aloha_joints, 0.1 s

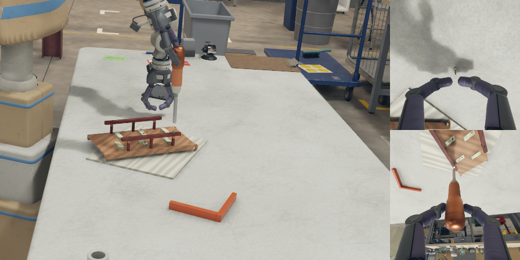R joints 109 13 -104 72 -68 -1 53, 575 -144 285, 44 8 -89, -14 99 2, 29, tips 0 -24 145, 0 22 146. L joints 80 0 -111 53 -66 3 13, 447 127 26, 0 0 -100, 68 74 0, 9, tips 0 13 130, 0 -12 131. Torso joints 525. Base. Camera 1027 -1787 739, -21 91 -36, 96 26 9
[1.394, 0.008, -1.946, 0.931, -1.149, 0.059, 0.229, 0.07, 0.000, 0.013, 0.130, 0.000, -0.012, 0.131, 1.905, 0.229, -1.810, 1.256, -1.195, -0.012, 0.920, 0.23, 0.000, -0.024, 0.145, 0.000, 0.022, 0.146, 0.525, 0.000, 0.000, 0.000]

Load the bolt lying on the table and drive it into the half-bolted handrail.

[1.370, -0.005, -1.969, 0.892, -1.122, 0.068, 0.191, 0.07, 0.000, 0.013, 0.131, 0.000, -0.012, 0.131, 1.907, 0.229, -1.809, 1.258, -1.196, -0.012, 0.921, 0.11, 0.000, 0.000, 0.135, 0.000, -0.011, 0.130, 0.525, 0.000, 0.000, 0.000]
